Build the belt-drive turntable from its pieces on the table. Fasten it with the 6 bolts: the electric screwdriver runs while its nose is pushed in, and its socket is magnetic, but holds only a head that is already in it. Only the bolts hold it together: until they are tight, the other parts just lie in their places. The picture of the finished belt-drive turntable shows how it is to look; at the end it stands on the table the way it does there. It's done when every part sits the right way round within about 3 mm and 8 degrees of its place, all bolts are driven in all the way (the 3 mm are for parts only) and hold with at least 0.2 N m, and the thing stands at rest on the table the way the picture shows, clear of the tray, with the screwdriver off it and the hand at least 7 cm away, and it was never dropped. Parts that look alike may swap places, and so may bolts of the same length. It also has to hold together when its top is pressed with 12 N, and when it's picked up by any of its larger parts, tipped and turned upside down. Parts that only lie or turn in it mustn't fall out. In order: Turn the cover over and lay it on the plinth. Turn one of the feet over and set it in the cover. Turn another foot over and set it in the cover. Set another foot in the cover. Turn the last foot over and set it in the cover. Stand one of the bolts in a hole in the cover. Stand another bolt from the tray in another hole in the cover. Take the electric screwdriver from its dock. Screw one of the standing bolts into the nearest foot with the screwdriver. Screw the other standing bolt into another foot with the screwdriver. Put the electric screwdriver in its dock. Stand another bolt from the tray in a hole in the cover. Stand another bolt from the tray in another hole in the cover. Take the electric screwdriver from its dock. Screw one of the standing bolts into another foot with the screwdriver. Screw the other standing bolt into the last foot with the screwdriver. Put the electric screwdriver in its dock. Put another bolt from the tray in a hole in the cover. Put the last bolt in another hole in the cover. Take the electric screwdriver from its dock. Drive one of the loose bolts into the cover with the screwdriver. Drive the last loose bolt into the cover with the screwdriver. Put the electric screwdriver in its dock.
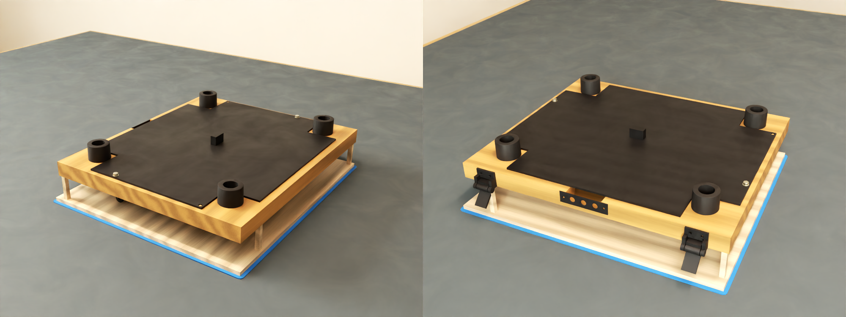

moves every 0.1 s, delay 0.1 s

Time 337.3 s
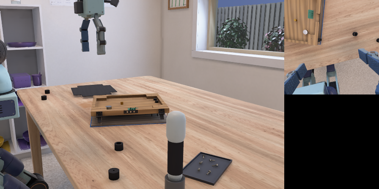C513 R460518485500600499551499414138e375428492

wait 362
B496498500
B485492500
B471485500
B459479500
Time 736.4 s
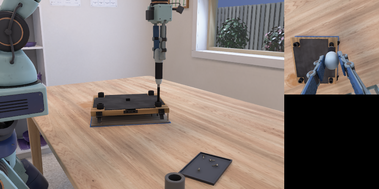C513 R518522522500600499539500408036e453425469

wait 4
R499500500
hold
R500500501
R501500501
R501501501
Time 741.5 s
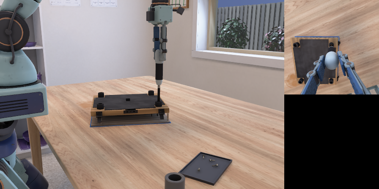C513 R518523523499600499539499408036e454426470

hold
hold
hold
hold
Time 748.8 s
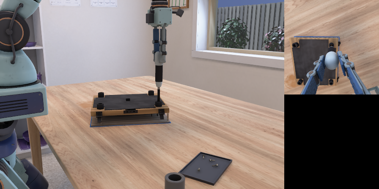C513 R518526523500600499540499408036e453426471

hold
hold
Re495500507
hold
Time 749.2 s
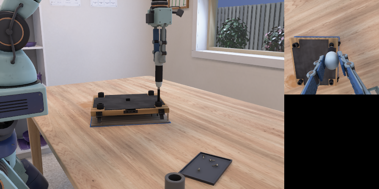C513 R518526523500600499539499408036e453426471

hold
hold
hold
hold
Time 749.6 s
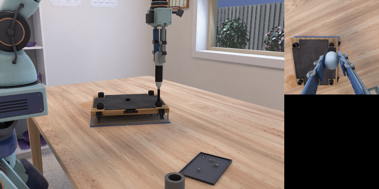C513 R518526523500600499539499408036e452426473

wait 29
R500501500
R500493500
R499488500
R497484500
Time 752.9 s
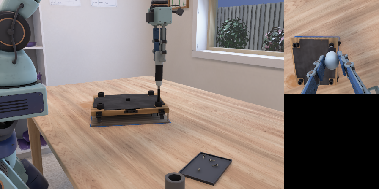C513 R518524523500600499539499408036e452425473

R492483502
R484488506
R476492510
R470492512
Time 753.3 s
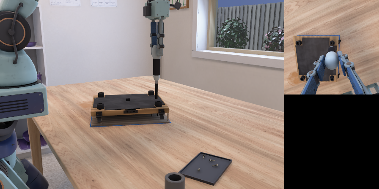C513 R514519524500600500539500408036e448423471

R464495514
R458499516
R454501518
R455501518
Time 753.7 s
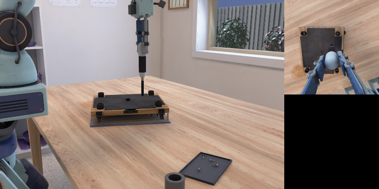C513 R499517530501600500539499408036e440419470

R453500518
R451500519
R451500518
R453501518
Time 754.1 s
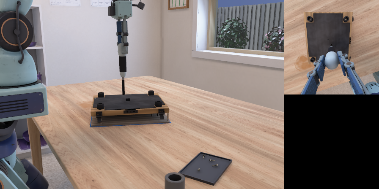C513 R478518538501600500539499408036e431416470

R458501518500500500500
R465500515
R470500512
R476501509
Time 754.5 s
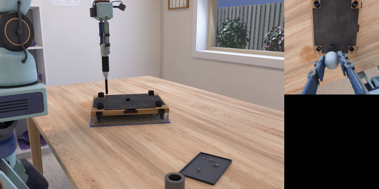C513 R460518546501600499539499408036e426415471

R482502508
R487504506
R492503503
R497501500
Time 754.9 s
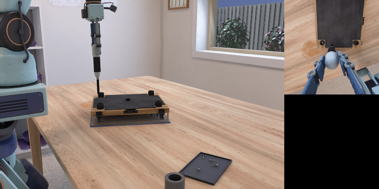C513 R451520550501600499539499408036e424415472

hold
hold
hold
R500499500
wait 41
R498500500
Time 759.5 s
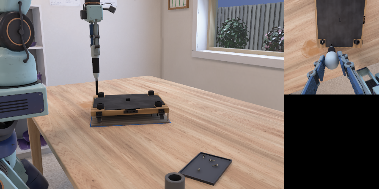C513 R451520550501600499539499408036e424415473

R496501500
R495502499
R495503499
R495503499
